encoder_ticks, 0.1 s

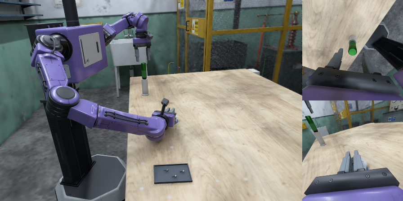R joints 50 46 101 75 6 -60 80, 543 -98 44, 15 98 -11, 99 -15 0, 12. L joints 137 69 60 139 -36 -106 -134, 334 213 227, 0 0 -100, -80 -60 0, 58. Torso joints 700. Camera 683 -969 469, -24 89 -38, 97 24 -5
2617,2573,3192,2902,2116,1362,2953,12,3602,2828,2727,3628,1641,847,518,58,700

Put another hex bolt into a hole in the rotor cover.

2619,2577,3192,2906,2115,1363,2954,21,3602,2828,2727,3628,1641,847,518,58,700
